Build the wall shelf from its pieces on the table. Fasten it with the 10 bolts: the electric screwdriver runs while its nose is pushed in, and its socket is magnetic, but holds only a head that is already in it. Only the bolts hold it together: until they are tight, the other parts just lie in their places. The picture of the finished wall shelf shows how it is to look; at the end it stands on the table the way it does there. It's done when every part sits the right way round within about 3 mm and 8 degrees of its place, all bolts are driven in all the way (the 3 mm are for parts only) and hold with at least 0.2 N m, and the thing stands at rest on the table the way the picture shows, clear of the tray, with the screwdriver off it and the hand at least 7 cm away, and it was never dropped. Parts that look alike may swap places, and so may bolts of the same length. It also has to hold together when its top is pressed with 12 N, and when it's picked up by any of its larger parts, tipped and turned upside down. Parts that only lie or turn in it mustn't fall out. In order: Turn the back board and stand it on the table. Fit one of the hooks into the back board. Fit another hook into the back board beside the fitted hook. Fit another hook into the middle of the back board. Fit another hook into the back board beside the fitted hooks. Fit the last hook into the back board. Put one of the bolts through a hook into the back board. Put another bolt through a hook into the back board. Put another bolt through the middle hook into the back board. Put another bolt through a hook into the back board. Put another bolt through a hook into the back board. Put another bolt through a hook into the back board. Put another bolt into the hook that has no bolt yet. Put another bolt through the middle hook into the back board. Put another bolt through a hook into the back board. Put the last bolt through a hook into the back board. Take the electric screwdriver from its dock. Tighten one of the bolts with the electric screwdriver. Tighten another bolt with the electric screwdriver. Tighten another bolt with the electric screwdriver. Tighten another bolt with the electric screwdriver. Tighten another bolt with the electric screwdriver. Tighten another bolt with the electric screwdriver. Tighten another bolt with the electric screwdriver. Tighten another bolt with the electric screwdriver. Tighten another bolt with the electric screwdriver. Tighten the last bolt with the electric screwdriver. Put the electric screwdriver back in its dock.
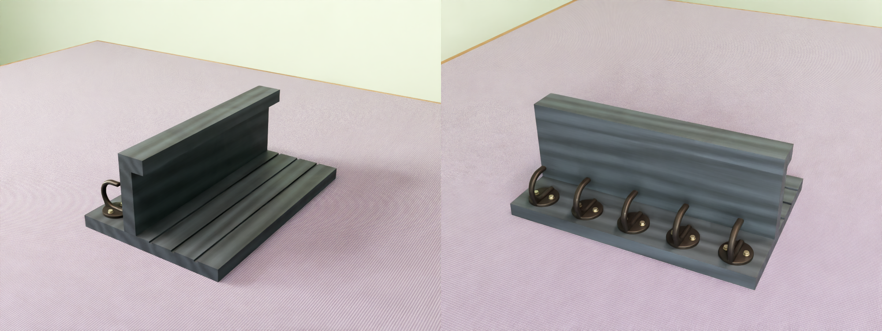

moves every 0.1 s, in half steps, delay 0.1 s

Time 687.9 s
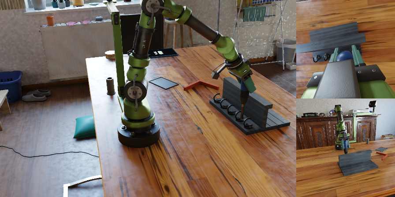C527 R595637532551585515530499405040e500547515

R497508500500500500500
R499512499
R499514499
R497514500
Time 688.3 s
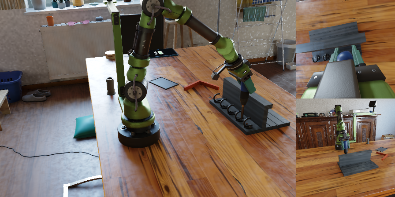C527 R595638532551585515530499405040e501547515

hold
R498510504
hold
hold
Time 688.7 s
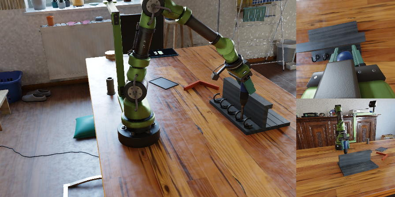C527 R595638532550585515530499405040e501547515

hold
R497512500
hold
hold
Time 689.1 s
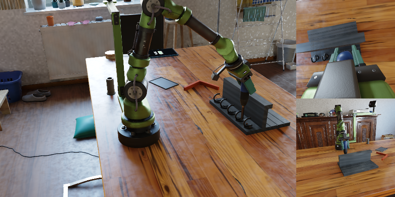C527 R595638531551585514530498405040e501547515

R500512503
hold
hold
hold
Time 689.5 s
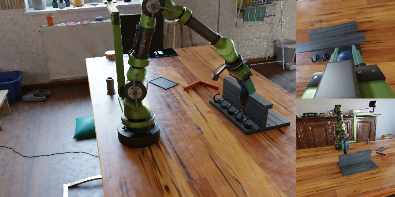C527 R595638531550585515530499405040e501547515

R501514501
hold
hold
hold
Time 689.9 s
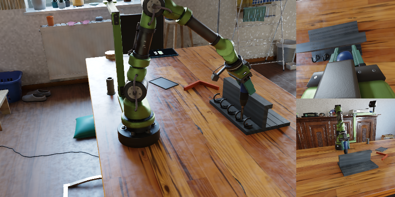C527 R595639532551585515530499405040e501547515

hold
hold
hold
hold
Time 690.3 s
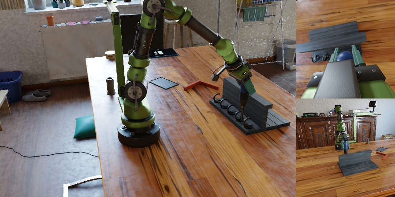C527 R595639532551585515530499405040e501547515

R500510500
hold
hold
hold
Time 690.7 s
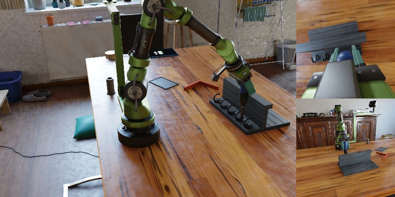C527 R595639532550585515530499405040e502547515

hold
hold
hold
R500510500
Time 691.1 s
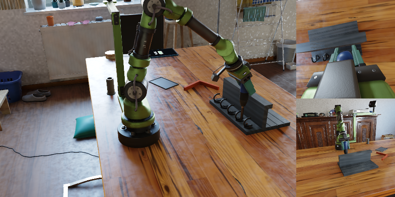C527 R595639532550585515530499405040e502547515

hold
hold
hold
hold
